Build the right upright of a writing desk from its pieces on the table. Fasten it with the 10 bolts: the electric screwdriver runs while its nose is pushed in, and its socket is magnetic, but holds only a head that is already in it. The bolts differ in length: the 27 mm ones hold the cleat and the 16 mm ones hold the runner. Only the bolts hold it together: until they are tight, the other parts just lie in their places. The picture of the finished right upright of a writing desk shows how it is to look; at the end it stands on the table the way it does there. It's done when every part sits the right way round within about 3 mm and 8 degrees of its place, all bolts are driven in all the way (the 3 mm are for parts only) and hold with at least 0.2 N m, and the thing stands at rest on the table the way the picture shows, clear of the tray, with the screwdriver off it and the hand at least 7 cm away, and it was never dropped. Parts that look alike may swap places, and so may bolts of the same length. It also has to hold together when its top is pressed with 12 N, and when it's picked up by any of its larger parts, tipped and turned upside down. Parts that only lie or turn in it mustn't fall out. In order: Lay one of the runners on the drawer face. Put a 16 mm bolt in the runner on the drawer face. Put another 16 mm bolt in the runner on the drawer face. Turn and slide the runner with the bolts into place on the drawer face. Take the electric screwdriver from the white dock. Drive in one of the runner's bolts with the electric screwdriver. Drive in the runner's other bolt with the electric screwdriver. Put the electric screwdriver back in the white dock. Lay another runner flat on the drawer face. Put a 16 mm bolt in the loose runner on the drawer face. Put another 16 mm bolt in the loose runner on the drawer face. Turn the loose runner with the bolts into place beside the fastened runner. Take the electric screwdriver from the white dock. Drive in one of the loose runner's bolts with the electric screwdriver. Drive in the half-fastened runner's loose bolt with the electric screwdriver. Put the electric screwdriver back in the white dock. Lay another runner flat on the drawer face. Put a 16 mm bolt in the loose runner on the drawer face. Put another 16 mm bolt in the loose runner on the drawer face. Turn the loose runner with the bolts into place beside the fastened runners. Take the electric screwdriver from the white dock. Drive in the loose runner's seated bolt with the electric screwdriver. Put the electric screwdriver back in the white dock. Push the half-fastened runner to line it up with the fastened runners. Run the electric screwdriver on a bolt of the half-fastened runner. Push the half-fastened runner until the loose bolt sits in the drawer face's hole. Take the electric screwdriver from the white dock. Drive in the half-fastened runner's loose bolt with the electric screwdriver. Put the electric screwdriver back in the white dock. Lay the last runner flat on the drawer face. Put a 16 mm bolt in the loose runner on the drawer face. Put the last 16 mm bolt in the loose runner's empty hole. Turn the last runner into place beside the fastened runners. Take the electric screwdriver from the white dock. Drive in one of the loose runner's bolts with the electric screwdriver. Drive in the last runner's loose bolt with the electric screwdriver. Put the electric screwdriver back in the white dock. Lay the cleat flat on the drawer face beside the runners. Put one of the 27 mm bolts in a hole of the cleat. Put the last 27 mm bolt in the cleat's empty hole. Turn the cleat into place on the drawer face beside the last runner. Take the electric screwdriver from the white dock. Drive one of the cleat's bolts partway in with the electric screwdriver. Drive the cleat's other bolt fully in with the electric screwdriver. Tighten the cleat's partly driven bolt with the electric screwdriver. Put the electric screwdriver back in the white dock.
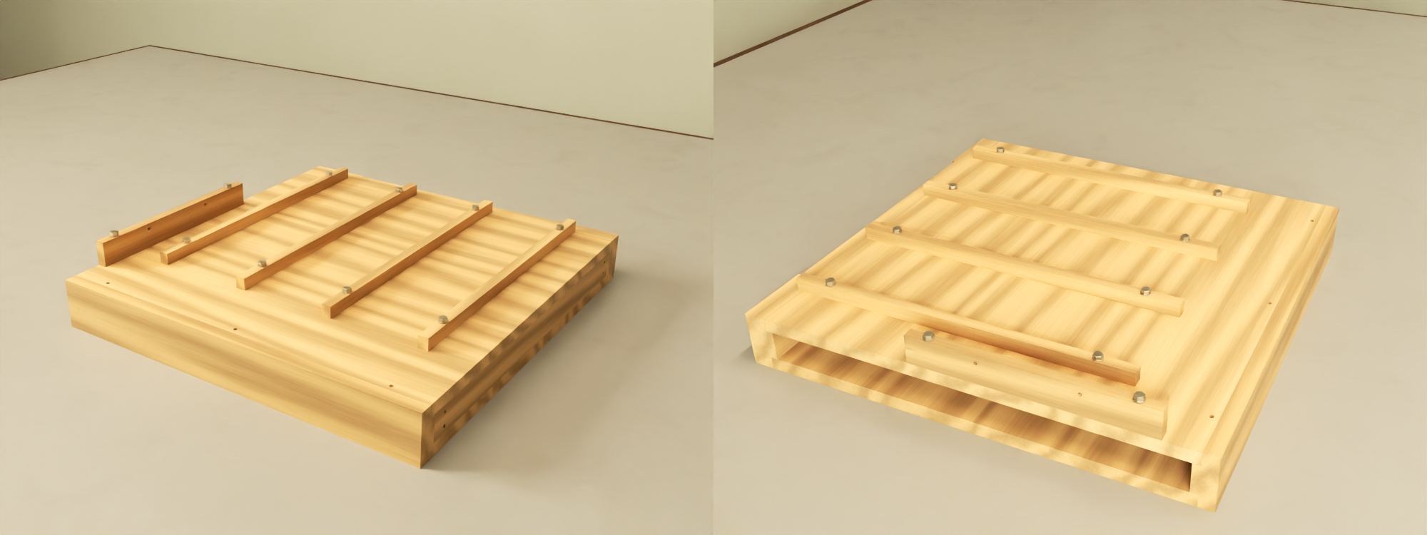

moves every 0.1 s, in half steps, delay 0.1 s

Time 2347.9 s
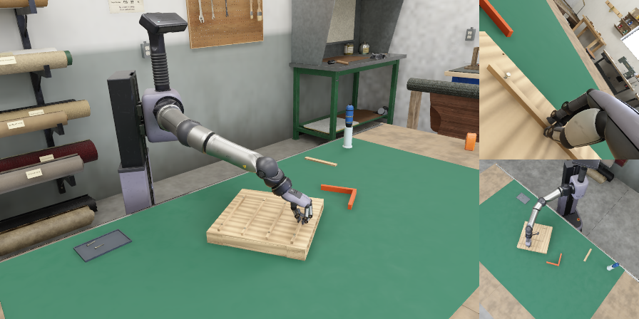C522 R543652502506600503593496465000t513531605i520543606m506542605r492534553e457591546

hold
hold
hold
hold
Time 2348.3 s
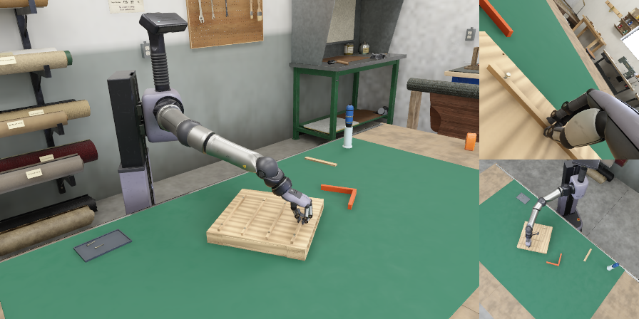C522 R543652502506600503593496465000t513531605i520543606m506542605r492534553e457591546

hold
hold
hold
hold
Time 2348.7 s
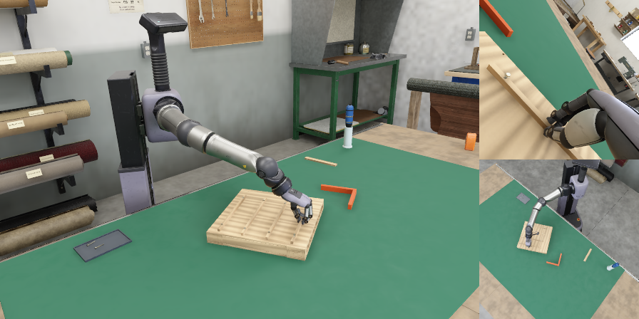C522 R543652502506600503593496465000t513531605i520543606m506542605r492534553e457591546

hold
hold
Rm500498499
hold
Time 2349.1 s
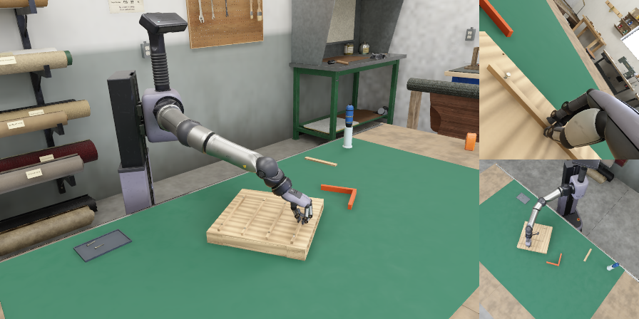C522 R543652502506600503593496465000t513531605i520543606m506542605r492534553e457591546

hold
hold
R497500504
hold
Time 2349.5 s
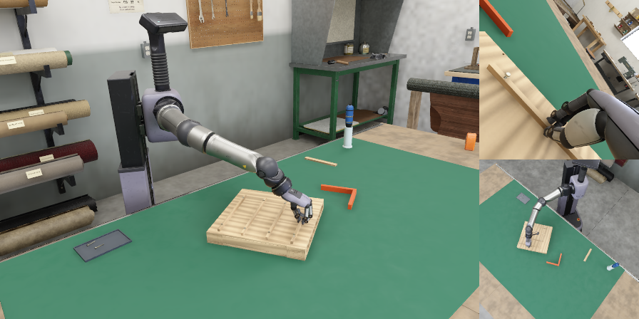C522 R543652502506600503593496465000t513531605i520543606m506542605r492534553e457591546

hold
hold
hold
hold
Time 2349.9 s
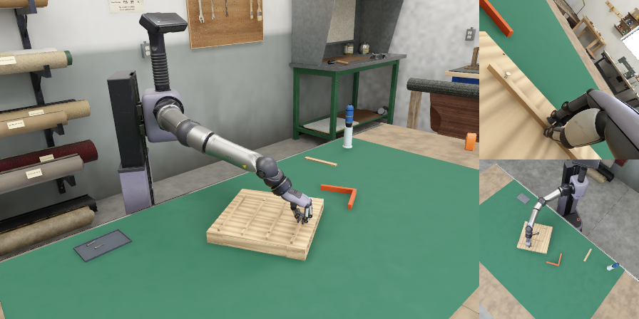C522 R543652502506600503593496465000t513531605i520543606m506542605r492534553e457591546

hold
hold
hold
hold
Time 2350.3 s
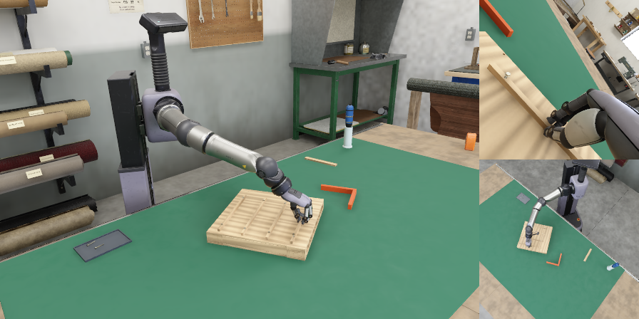C522 R543652502506600503593496465000t513531605i520543606m506542605r492534553e457591546

hold
hold
hold
hold
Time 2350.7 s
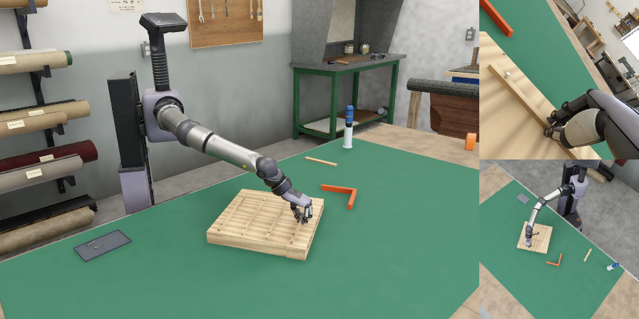C522 R543652503506600503593496465000t513531605i520543606m506542605r492534553e457591546

hold
hold
hold
hold
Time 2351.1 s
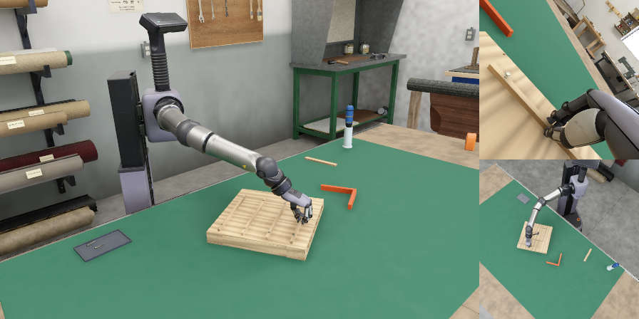C522 R543652503506600503593496465000t513531605i520543606m506542605r492534553e457591546

hold
hold
hold
hold
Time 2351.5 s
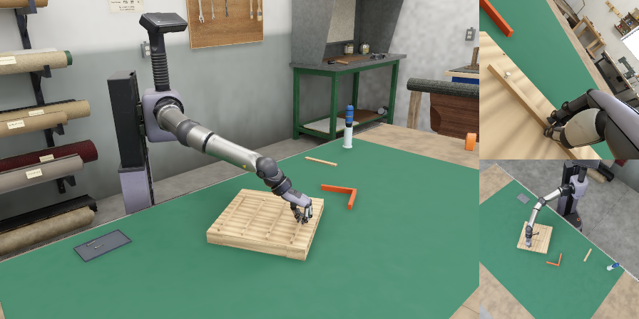C522 R543652503506600503593496465000t513531605i520543606m506542605r492534553e457591546

hold
hold
hold
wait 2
Rt499502499
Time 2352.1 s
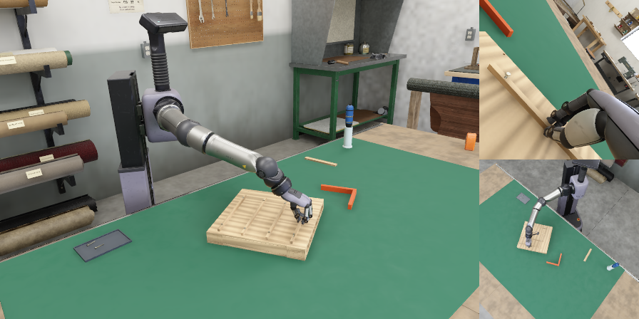C522 R543652503506600503593496465000t513531605i520543606m506542605r492534553e457591546

hold
hold
hold
Rt500502500
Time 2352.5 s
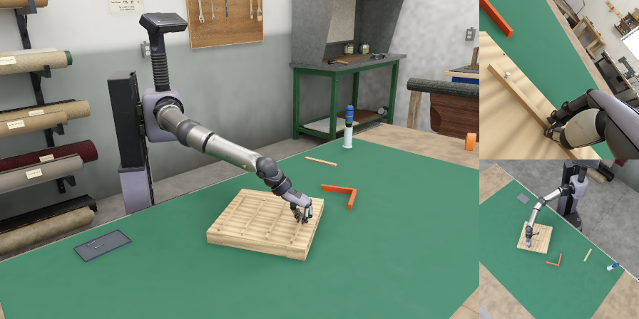C522 R543652503506600503593496465000t513531604i520543606m506542605r492534553e457591546

hold
hold
hold
hold
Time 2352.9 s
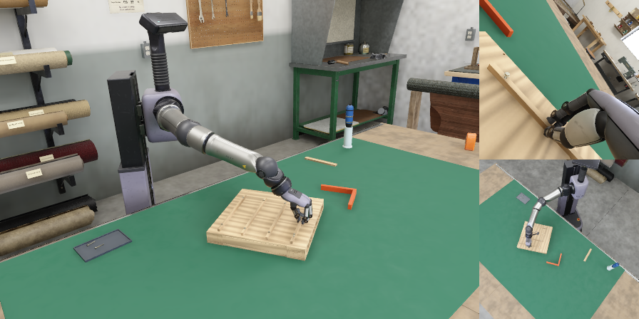C522 R543652503506600503593496465000t513532605i520543606m506542605r492534553e457591546

hold
hold
hold
hold
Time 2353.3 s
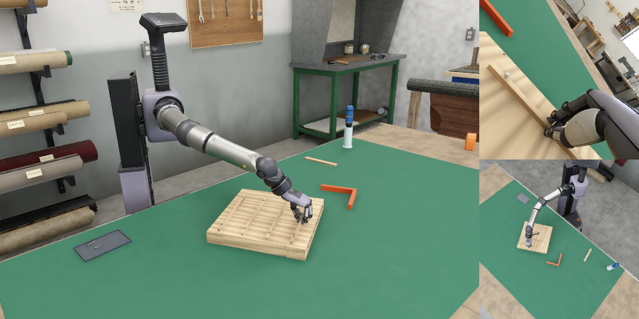C522 R543652503506600504593496465000t513532605i520543606m506542605r492534553e457591546

hold
hold
hold
hold
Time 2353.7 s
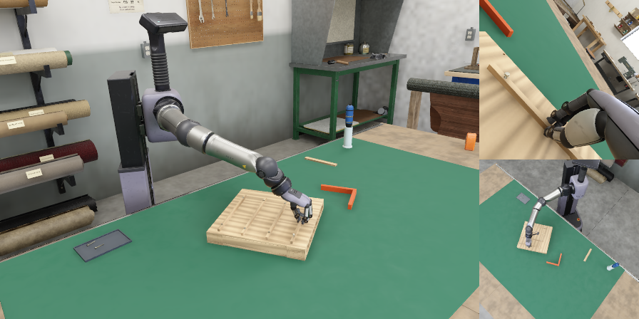C522 R543652503506600504593496465000t513532605i520543606m506542605r492534553e457591546

hold
hold
hold
Ri500499499
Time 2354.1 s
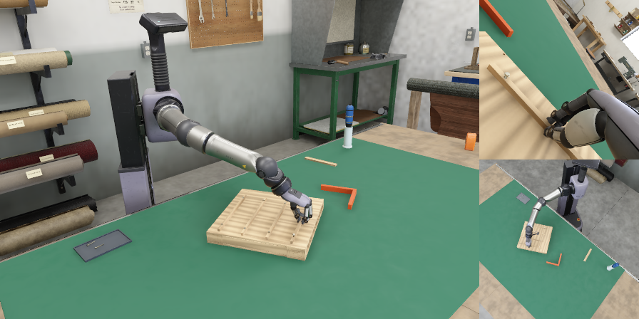C522 R543652503506600504593496465000t513532605i520543606m506542605r492534553e457591546

hold
hold
hold
hold
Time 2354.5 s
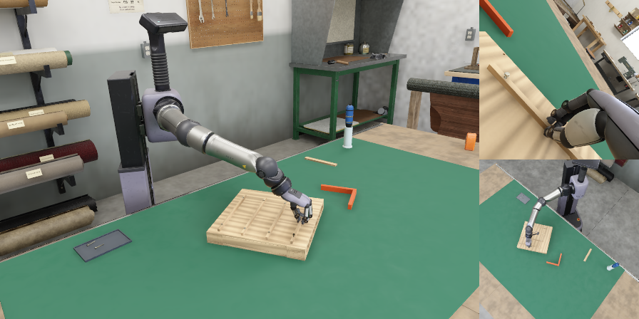C522 R543652503506600503593496465000t513532605i520543605m506542605r492534553e457591546

hold
hold
hold
hold
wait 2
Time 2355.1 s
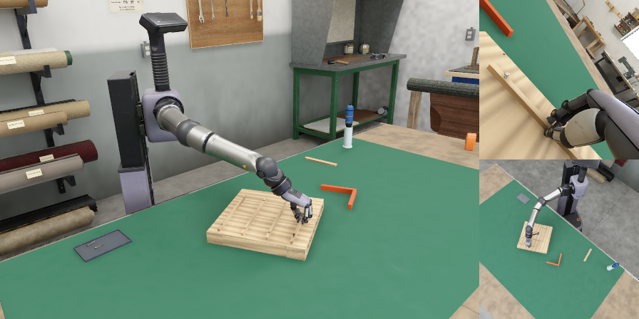C522 R543652503506600503593496465000t513532605i520543605m506542605r492534553e457591546

hold
hold
Rt501502499
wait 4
R498500501
R498500501500498500500
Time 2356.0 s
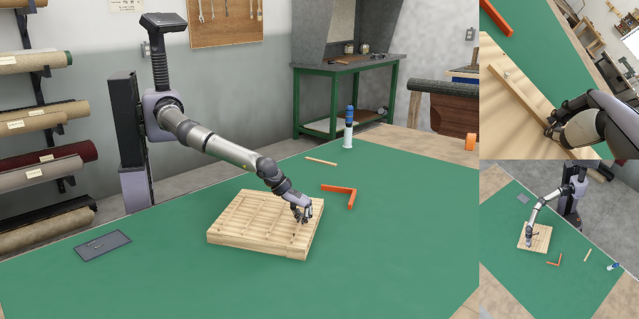C522 R543652503506600503593496465000t513531604i520543605m506542605r492534553e457591546

hold
hold
hold
hold
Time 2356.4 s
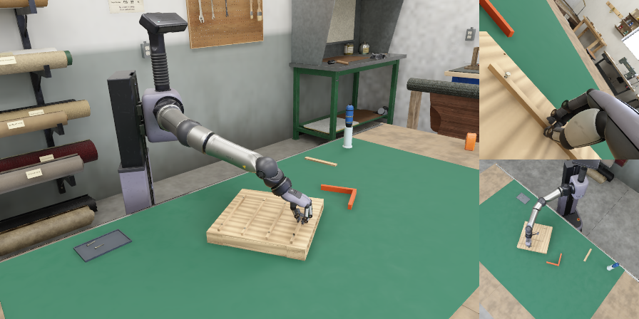C522 R543652502506600504594496466000t513531604i520543605m506542605r492534553e457591546

hold
hold
hold
hold
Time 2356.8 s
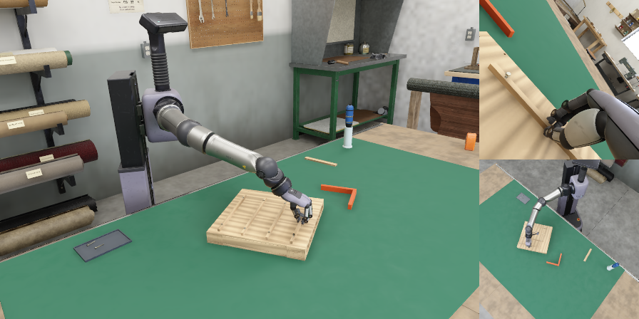C522 R543652502506600504594496466000t513531604i520543605m506542605r492534553e457591546

hold
hold
hold
hold
